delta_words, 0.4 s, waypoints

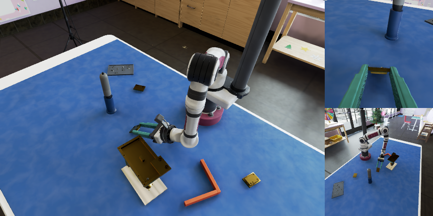R -82 685 529, -77 43 47, 52 -1 85, 38. Camera 724, 2 73 69, 100 -2 0

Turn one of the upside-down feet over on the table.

R right 11 down 16 near 6 tipnear 5 tipright 8 close 1
